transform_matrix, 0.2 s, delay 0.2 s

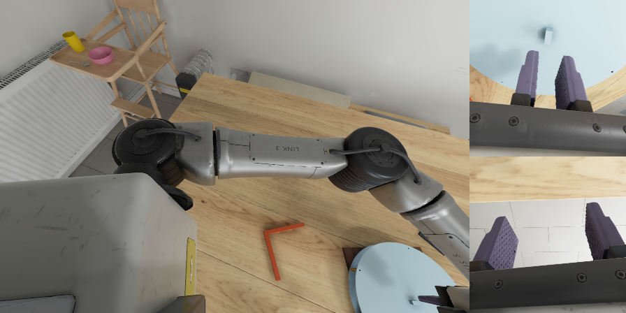R 455 -305 108, 7 20 -98, 95 -32 0, 76. L 595 -63 117, 0 0 -100, -8 -100 0, 22. Base. Camera 165 66 623, 4 49 -87, 100 -8 0
right matrix: 0.308 0.949 0.070 0.455 0.927 -0.316 0.201 -0.305 0.213 0.003 -0.977 0.108; gripper: 0.076
left matrix: 0.997 -0.077 -0.001 0.595 -0.077 -0.997 0.004 -0.063 -0.002 -0.004 -1.000 0.117; gripper: 0.022
base: 0.000 0.000 0.000

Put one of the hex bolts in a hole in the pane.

left matrix: 0.997 -0.077 -0.002 0.593 -0.077 -0.997 0.004 -0.063 -0.003 -0.004 -1.000 0.120
